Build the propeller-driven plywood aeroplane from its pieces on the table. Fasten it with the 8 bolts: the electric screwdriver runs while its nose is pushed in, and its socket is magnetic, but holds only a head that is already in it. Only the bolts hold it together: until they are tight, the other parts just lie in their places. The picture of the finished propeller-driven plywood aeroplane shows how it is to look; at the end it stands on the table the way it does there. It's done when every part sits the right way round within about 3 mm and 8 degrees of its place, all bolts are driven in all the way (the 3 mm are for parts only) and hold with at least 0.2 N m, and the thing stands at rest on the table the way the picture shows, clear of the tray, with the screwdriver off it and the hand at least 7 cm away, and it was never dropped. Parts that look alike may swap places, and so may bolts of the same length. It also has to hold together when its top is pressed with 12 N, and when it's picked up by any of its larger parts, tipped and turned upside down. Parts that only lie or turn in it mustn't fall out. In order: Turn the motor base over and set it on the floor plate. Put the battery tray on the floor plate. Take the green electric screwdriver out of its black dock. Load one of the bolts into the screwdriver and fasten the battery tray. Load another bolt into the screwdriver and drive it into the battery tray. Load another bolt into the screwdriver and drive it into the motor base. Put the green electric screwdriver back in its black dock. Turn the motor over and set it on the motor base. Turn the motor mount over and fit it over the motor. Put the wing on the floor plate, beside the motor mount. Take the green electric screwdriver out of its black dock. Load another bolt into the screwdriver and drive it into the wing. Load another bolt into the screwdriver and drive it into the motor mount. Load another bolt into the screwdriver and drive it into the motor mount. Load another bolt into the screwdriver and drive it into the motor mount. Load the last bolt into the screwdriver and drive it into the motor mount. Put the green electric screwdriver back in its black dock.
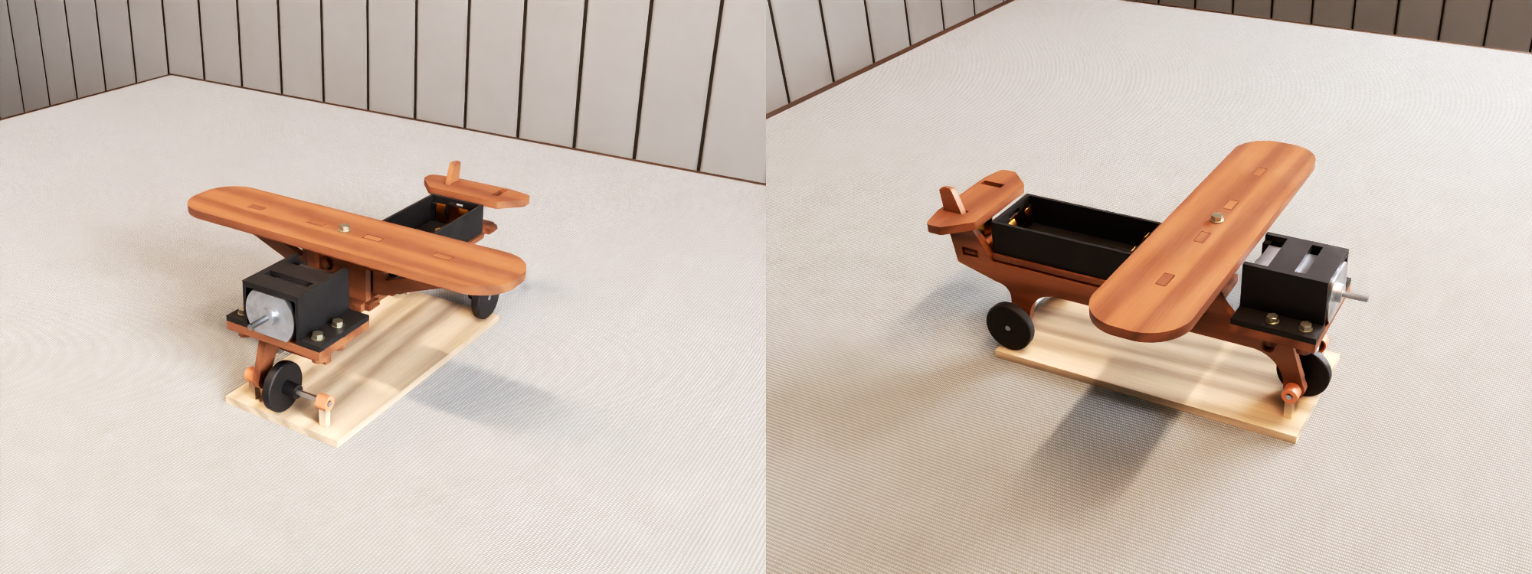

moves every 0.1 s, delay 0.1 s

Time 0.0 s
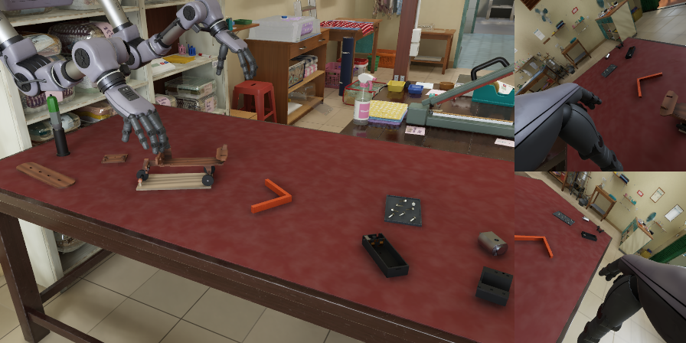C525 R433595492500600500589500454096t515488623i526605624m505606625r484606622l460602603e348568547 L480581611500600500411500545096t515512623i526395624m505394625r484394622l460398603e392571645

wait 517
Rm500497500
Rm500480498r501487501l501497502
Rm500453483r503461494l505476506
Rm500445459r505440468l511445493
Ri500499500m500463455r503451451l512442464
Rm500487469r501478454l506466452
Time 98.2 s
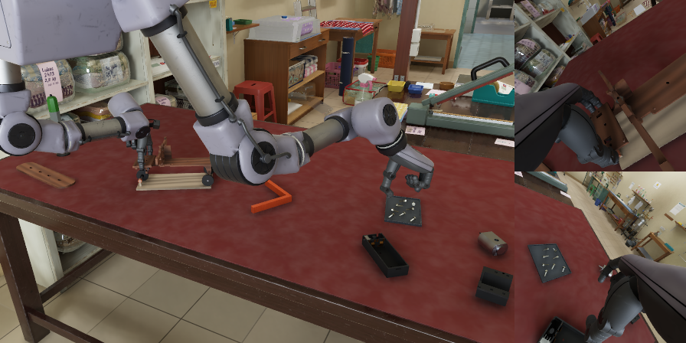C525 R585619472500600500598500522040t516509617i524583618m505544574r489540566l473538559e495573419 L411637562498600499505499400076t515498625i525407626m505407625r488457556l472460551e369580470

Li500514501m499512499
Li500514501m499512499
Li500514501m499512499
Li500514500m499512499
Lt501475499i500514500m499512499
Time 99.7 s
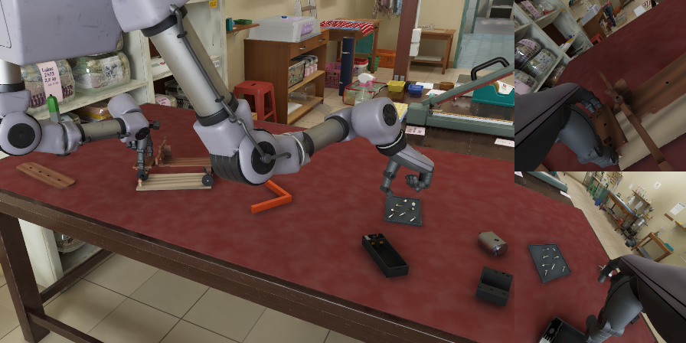C525 R585619472500600500598500522040t516509617i524583618m505544574r489540566l473538559e495573419 L411638562498600500505500400076t515499624i525407626m505407625r488457556l472460551e369580470

Li500514501m499512499
Li500513501m499512499
L500501500i500513501m499511499
Li500514501m499511499
Lt503474499i500514500m499511499
Li500513500m499511499
Li500513500m499511499
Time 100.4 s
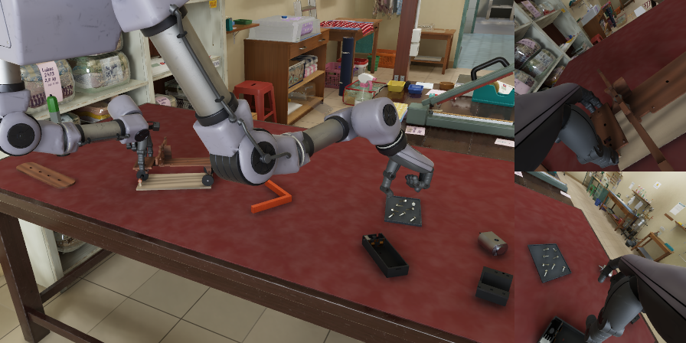C525 R585620472500600500598500522040t516509617i524583618m505544574r489540566l473538559e495573419 L411639563498600500505500400076t515499624i525407626m505407625r488457556l472460551e368580470

Li500513501m499511499
Lt502474499i500513501m499511499
Li500513501m499511499
Li500514501m499511499
Li500514501m499511499
Li500514500m499511499
Li500513500m499511499
Li500513500m499511499
Li500513501m499511499
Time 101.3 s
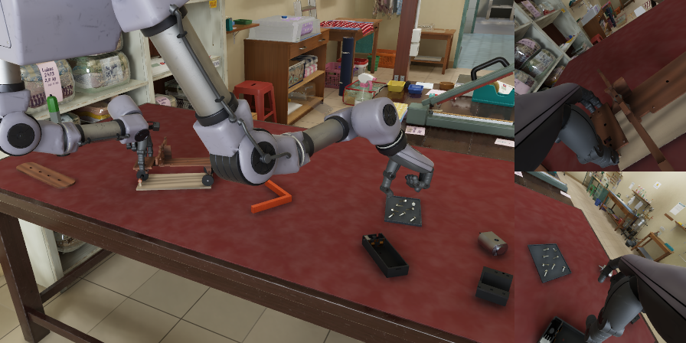C525 R585619472500600500598500522040t516509617i524583618m505544574r489540566l473538559e495573419 L411639563498600500505500400076t515499624i525407625m505407625r488457556l472460551e368580470

Li500513501m499511499
Li500513501m499511499
Li500514501m499511499
Li500514501m499511499
Li500514500m499511499
Li500514500m499511499
Li500513500m499511499
Li500513501m499511499
Li500513501m499511499
Li500513501m499511499
Li500514501m499511499
Li500514501m499511499
Li500514500m499511499
Li500514500m499511499
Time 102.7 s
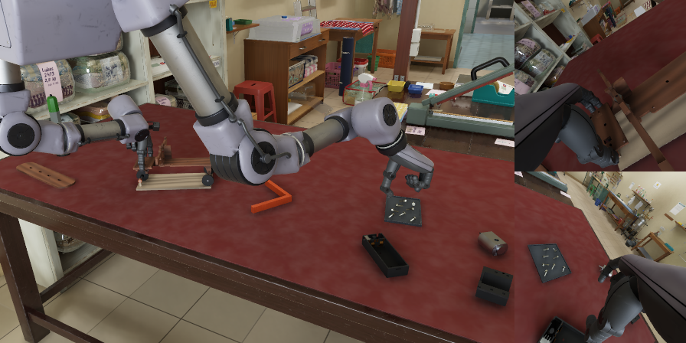C525 R585619472500600500598500522040t516509617i524583618m505544574r489540566l473538559e495573419 L411639563498600500505500400077t515499624i525407626m505407625r488457556l472460551e368580470

Li500513500m499511499
Li500513501m499511499
Li500513501m499511499
Li500513501m499511499
Li500514501m499511500
Li500514501m499511500
Li500514500m499511499
Li500514500m499512499
Li500513500m499511499
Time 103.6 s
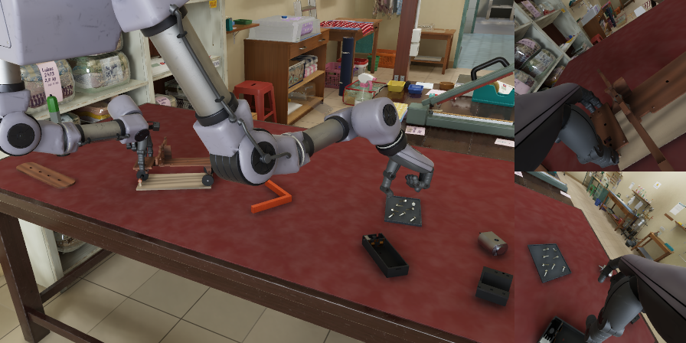C525 R585619472500600500598500522040t516509617i524583618m505544574r489540566l473538559e495573419 L411639563498600500505500400076t515499624i525408626m505407625r488457556l472460551e368580470

Li500513501m499511499
Li500513501m499511499
Li500513501m499511499
Li500514501m499511499
Li500514501m499511499
Li500514500m499511499
Li500514500m499511499
Li500513500m499511499
Li500513501m499511499
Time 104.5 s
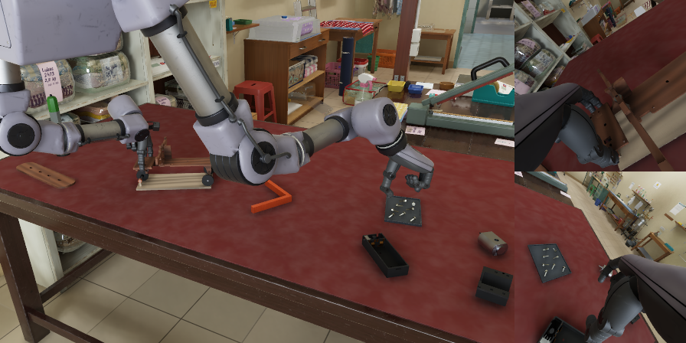C525 R585619472500600500598500522040t516509617i524583618m505544574r489540566l473538559e495573419 L411639563498600500505500400076t515499624i525407626m505407625r488457556l472460551e368580470

Rt500497502i500505503m500500507 Li500513501m499511499
Rt499491506i501512507m500504525 Li500514501m499511499
Rt500486506i502518506m500528544 Li500514501m499511499
Rt500483503i501514503m500552541 Li500514501m499511499
Ri501506500m500551522 Li500514500m499511499
Ri500503499m500534505 Li500514500m499511499
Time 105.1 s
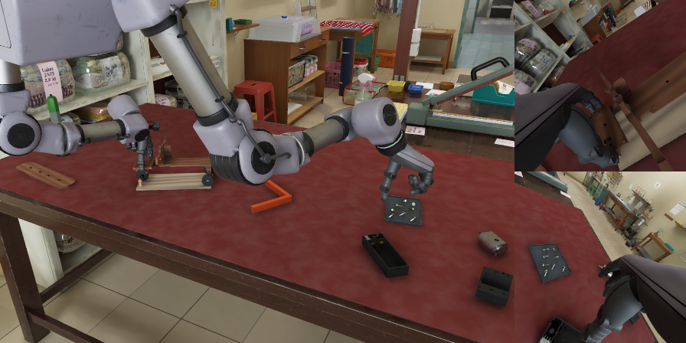C525 R585619472500600500598500522087t515491624i526604625m505582624r489540566l473538559e495573419 L411639563498600500505500400077t515499624i525407626m505407625r488457556l472460551e368580470

Rm500516500 Li500513500m499511499
Li500513501m499511499
Li500513501m499511499
Li500514501m499511499
Li500514501m499511500
Li500514501m499511500
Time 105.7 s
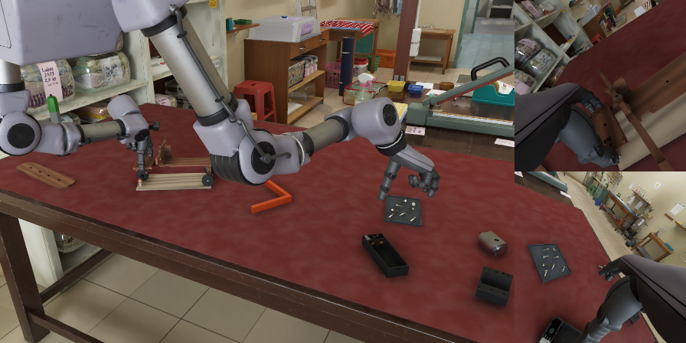C525 R585619472500600500598500522096t515488623i526606624m505606625r489540566l473538559e495573419 L411639563498600500505500400077t515499624i525407626m505407625r488457556l472460551e368580470

Li500514500m499511499
Li500514500m499512499
Li500514500m499512499
Li500513501m499511499
Li500513501m499511499
Li500513501m499511499
Li500514501m499511499
Li500514501m499511499
Lt501478500i500512501m499510500
Lt501491500i500505500m499504500
Lt500501500i500499500m500499500
hold
Li500499500m500499500
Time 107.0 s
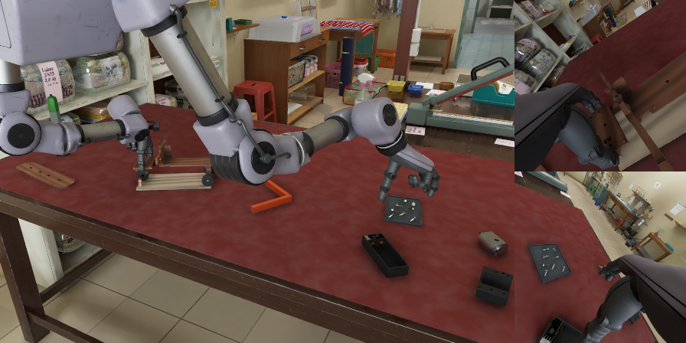C525 R585619472500600500598500522096t515488623i526606624m505606625r489540566l473538559e495573419 L411639563498600500505500400080t515501624i525406626m505406625r488457556l472460551e368580470

Lt500500501m500499500
Lt500502500i500498500m500498500
Lt500506500i500495500m500495500r500501502l500501502
Lt500508499i501494500m500492500r500501505l500501504
Lr500501505l500501504
Li500497500r500501506l500501505
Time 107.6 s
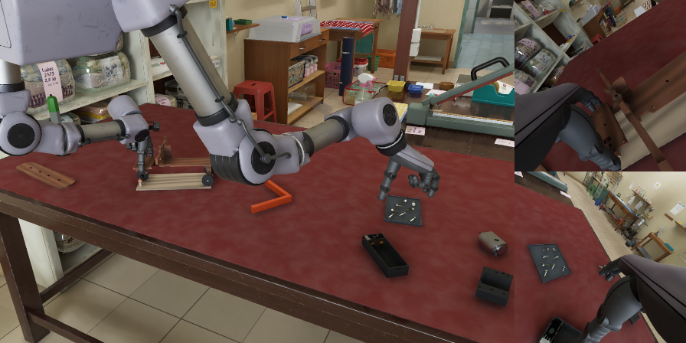C525 R585619472500600500598500522096t515488623i526606624m505606625r489540566l473538559e495573419 L411639563498600500505500400092t515507624i525400626m505400625r488458558l472461553e368580470

Lr500501505l500501504
Rt500501500i500496501m500499500 L500499500r500501504l500501504
R497506497t500504501i499491501m500496500 L500492500
R494513494t500507501i499491501m500492500 L500481500
R489524490t500508501i499493500m500490500 L501471500500502500500
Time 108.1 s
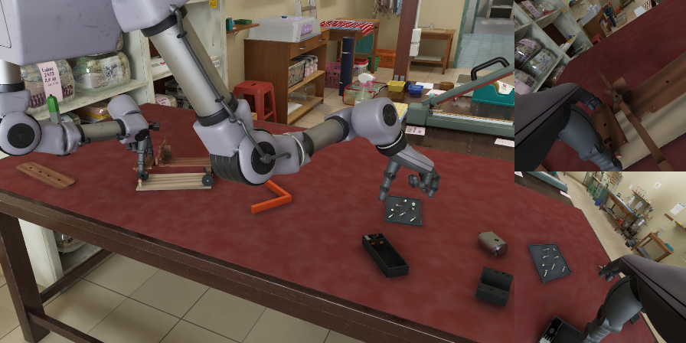C525 R585620472500600500598500522096t515490623i525601625m505605625r489540566l473538559e495573418 L411638563499600500505500400096t515510624i525399626m505397625r489460566l473462559e368580470

R486532486500501500500t500507500i499494500m500490500 L503464501500504500500
R483537484t500505500m500495500 L508462503500510500500
R482540482500501500500t500505500m500496500 L515462506500518500500
R484539485t500506501i500497501m500497500 L522461509499526500500
R488535489t500502500i500500501m500499500 L527459510499531500500
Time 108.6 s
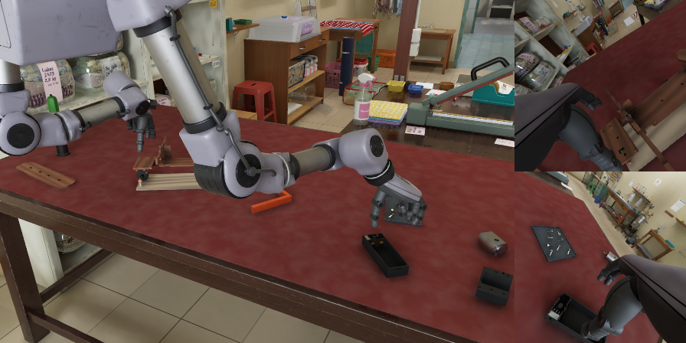C525 R578636465500600500598500521077t515500624i525591625m505593625r489540566l473538559e488576412 L414621564499600501491501400096t515510624i525399626m505397625r489460566l473462559e368580471

R494530495i500501500 L530458511499533499500
R497528497 L531459512500533499500
R500522500 L524468509500526499500
R500517501 L517478506499519499500
R500510500 L509489503499511500500
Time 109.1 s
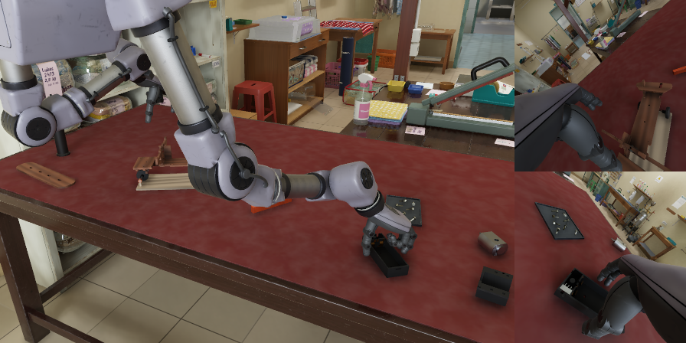C525 R575652462500600500598500521075t515502624i525592625m505591625r489540566l473538559e487576414 L429600569499600501439500421096t515510624i525399626m505397625r489460566l473462559e371580489

L504496501
L501499500
hold
hold
hold
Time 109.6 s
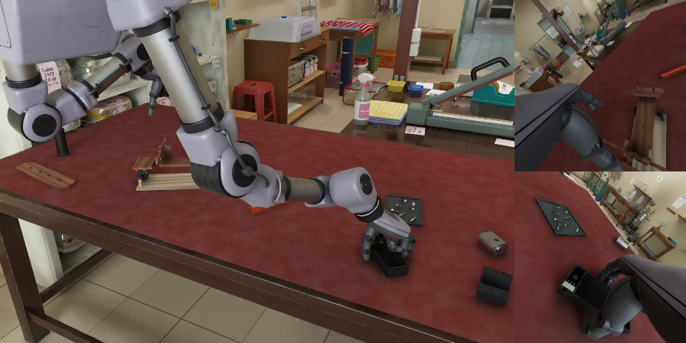C525 R574654462500600500598500521075t515502624i525592625m505591625r489540566l473538559e487576415 L430598570499600500434500425096t515510624i525399626m505397625r489460566l473462559e371580491

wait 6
Rt500502500i500499500m500499500
Rt500505500i500495500m500495500
Rt500509500i499492500m500492500
Rt500510500i499490500m500490500
Rt500511500i499490500m500489500
Rt500511500i499490500m500489500
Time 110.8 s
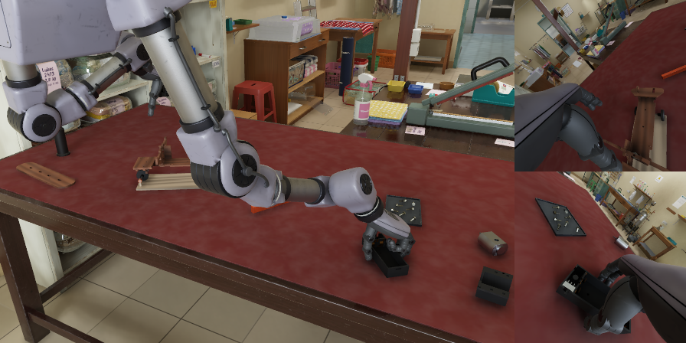C525 R574654461500600500598500521055t515512624i524582625m505582625r489540566l473538559e487576415 L430598570499600500434500425096t515510624i525399626m505397625r489460566l473462559e371580491

Rt500510500i499490500m500489500
Rt500501500i500499500m500499500
Rt501510498i500496499m500496498r500500498l500500498
Rt501520496i500493498m500492497r500500497
R500500500t501522496i499491498m500490497r500500497l500500497
R500497500t501522496i499488498m500488497r500500497
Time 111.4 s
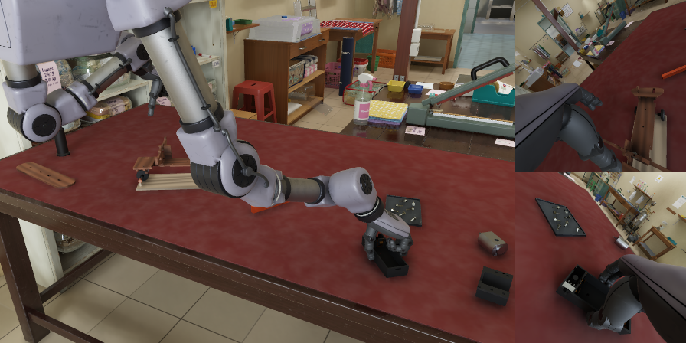C525 R574654461500600500598500521046t515516624i523577625m505577625r489540564l473538558e487576415 L430598570499600500434500425096t515510624i525399626m505397625r489460566l473462559e371580491

R500493500t502522496r500500497l500500498
R500487500r500500497l500500498
R500483500r500501497l500500498
R501487500r500501497l500501498
R501494500r500501497l500501498
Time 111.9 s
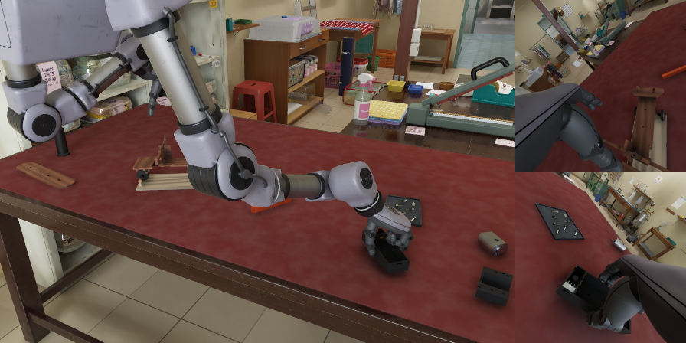C525 R574650462500600500598500521045t515516624i523576625m505576625r488541559l473538554e486577413 L430598570499600500434500425096t515510624i525399626m505397625r489460566l473462559e371580491

Rr500501498l500501498
Rl500501498
Rr500501499
Rl500501499
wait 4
Rt503523496
hold
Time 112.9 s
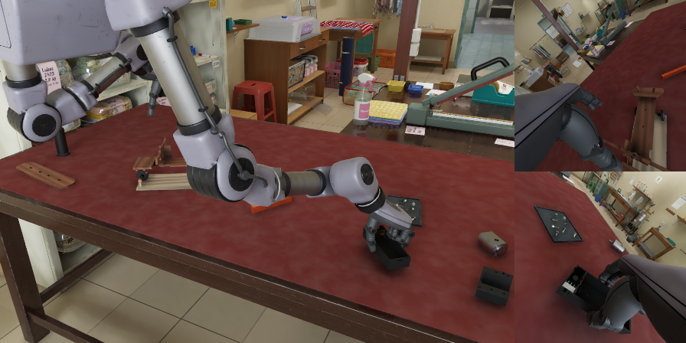C525 R574648462500600500598500521045t515516624i523576625m505576625r488543556l472540551e486577412 L430598570499600500434500425096t515510624i525399626m505397625r489460566l473462559e371580491

hold
Rt502523495
hold
hold
hold
hold
Rt502522495
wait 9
R496497500500499500500
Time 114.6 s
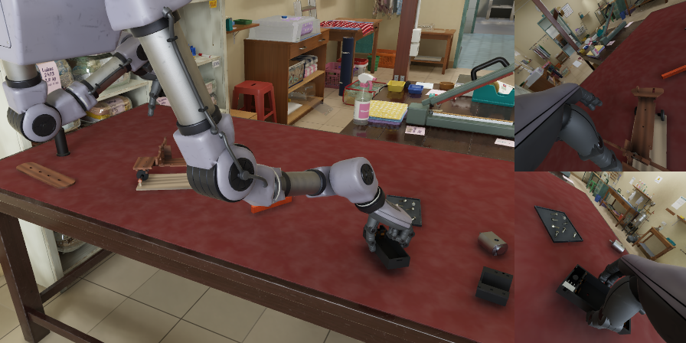C525 R574648462500600500598500521045t515516624i523576625m505576625r488543556l472540551e486577412 L430598570499600500434500425096t515510624i525399626m505397625r489460566l473462559e371580491

R489492500500495500500
R479484499500491500500
R470476498500487500500
R463470498500483501500
R460466499500481501500
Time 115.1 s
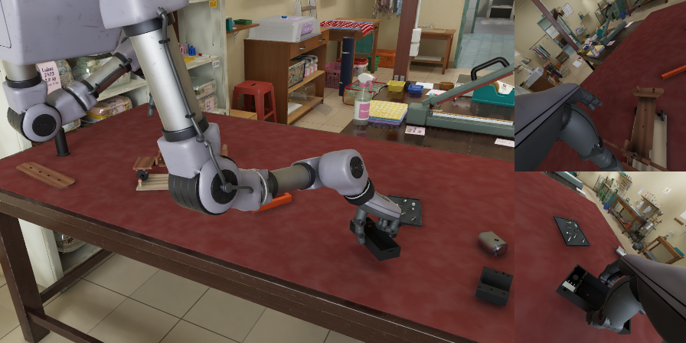C525 R563639461500600500593500538045t515516624i523576625m505576625r488543556l472540551e476579402 L430598570499600500434500425096t515510624i525399626m505397625r489460566l473462559e371580491

R459465500500481501500
R457463500500481501500
R457465498500481501500
R458465497500481501500
R463469497500484501500
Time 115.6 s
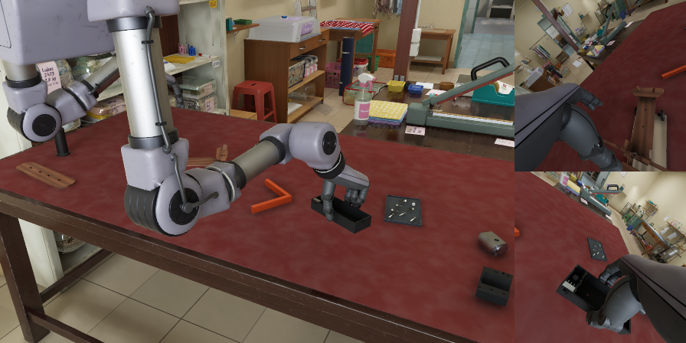C525 R542621460501600500575500566045t515516624i523576625m505576625r488543556l472540551e463579390 L430598570499600500434500425096t515510624i525399626m505397625r489460566l473462559e371580491

R473477499500488501500
R483486500500492501500
R492493500
hold
hold
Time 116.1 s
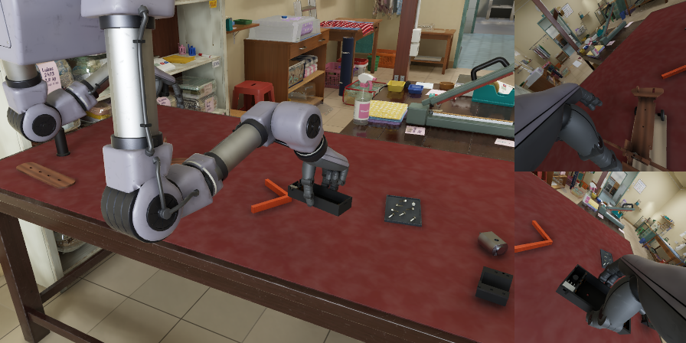C525 R533614459500600499567500574045t515516624i523576625m505576625r488543556l472540551e459579388 L430598570499600500434500425096t515510624i525399626m505397625r489460566l473462559e371580491

hold
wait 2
B501501503
B503505511
B505510524
B507516537
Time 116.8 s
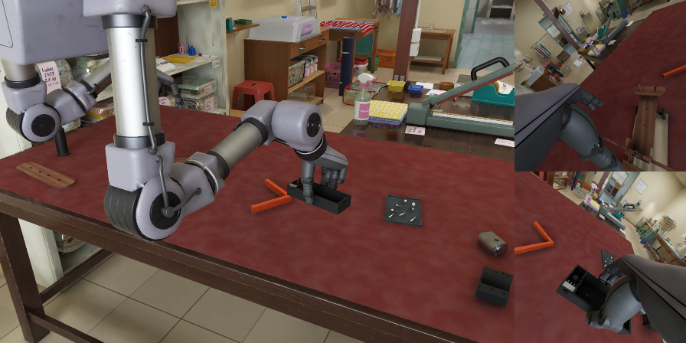C525 R532614465500600499565500576045t515516624i523576625m505576625r488543556l472540551e460579391 L426598572500600500436500423096t515510624i525399626m505397625r489460566l473462559e369580491

B510521547
B512525557
B514529566
B514532573
B515535577
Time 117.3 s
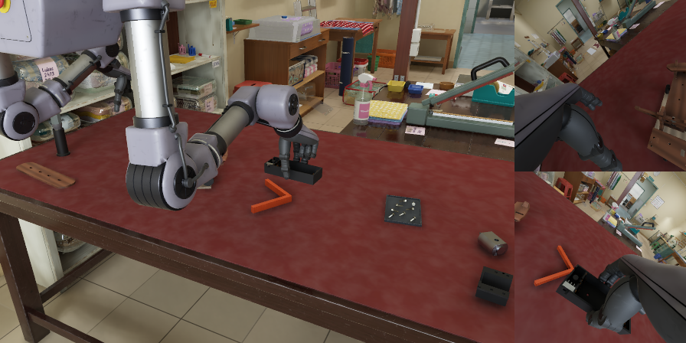C525 R517614502500600499548500588045t515517624i523576625m505576625r488543556l472540551e461579415 L391598585500600500453500412096t515510624i525399626m505397625r489460566l473462559e351580494

B516537582
L499500500500500500500 B516537583
L500500500 B516536583
B516536582
B515533576
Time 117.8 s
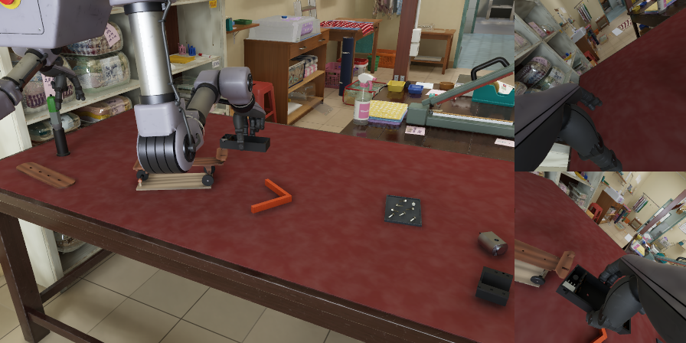C525 R487614544500600499523501597045t515517624i523576625m505576625r488543556l472540551e457579442 L343598590500600500478500402096t515510624i525399626m505397625r489460566l473462559e331580493

B514531570
B512527562
B511524555
B509519544
B507514532
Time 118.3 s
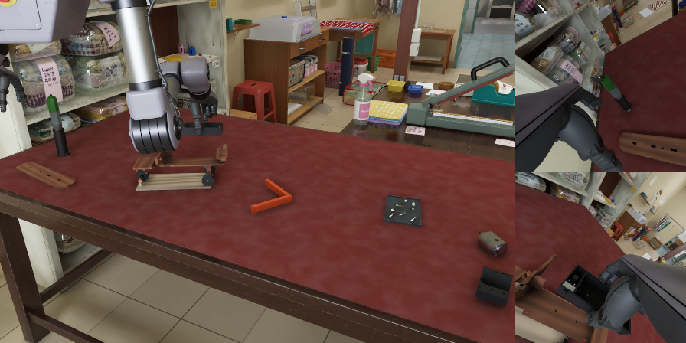C525 R453614572500600499500501600045t515517624i523576625m505576625r488543556l472540551e446579467 L302598584500600500501500400096t515510624i525399626m505397625r489460566l473462559e312580486

B504508520
Rt501522496
hold
hold
Rt502522495
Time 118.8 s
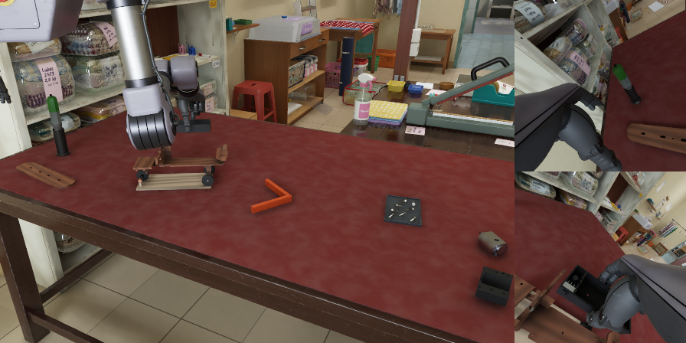C525 R446614576500600500495500600045t515516624i523576625m505576625r488543556l472540551e443579473 L295598582500600500506500400096t515510624i525399626m505397625r489460566l473462559e308580484

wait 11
Rm500488497
hold
hold
hold
Rt503522496
hold
hold
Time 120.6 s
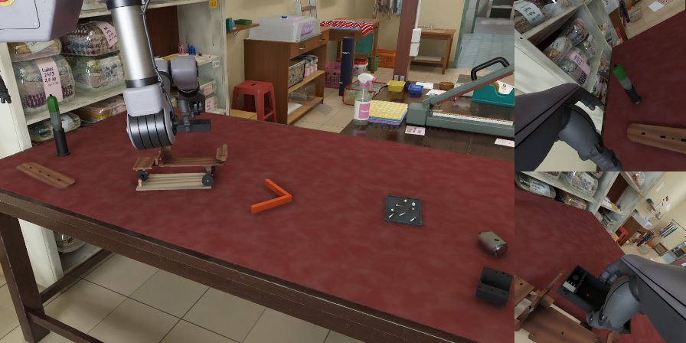C525 R445614577500600500495500600045t515516624i523576625m505576625r488543556l472540551e443579473 L295598582500600500506500400096t515510624i525399626m505397625r489460566l473462559e308580484

hold
hold
R500500499i499490499
R502504493
R505510484
R509515475t501523495
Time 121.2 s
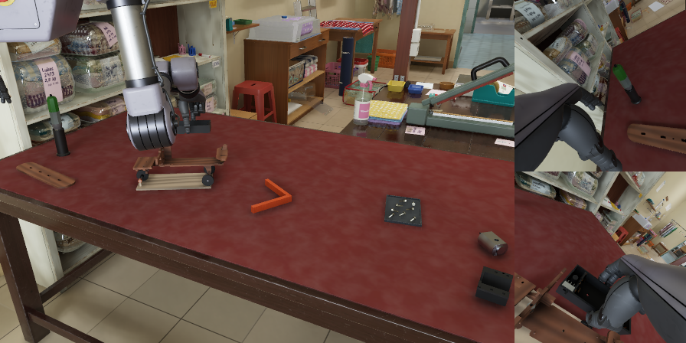C525 R446616574500600500495500600045t516516624i523576626m505576625r488543556l472540551e444578470 L294598582500600500506500400096t515510624i525399626m505397625r489460566l473462559e308580484

R510518471
R508521476
R505523486
R502519496
R500514500
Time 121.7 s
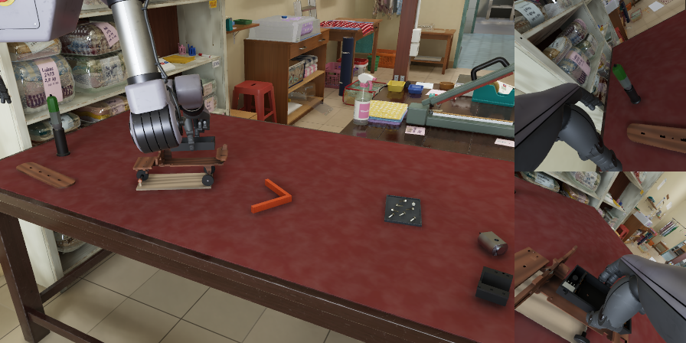C525 R449625564500600500495500600045t515516624i523576626m505576625r488543556l472540551e449575460 L294598582500600500506500400096t515510624i525399626m505397625r489460566l473462559e307580484

R500508500
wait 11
Ri500489498
hold
hold
hold
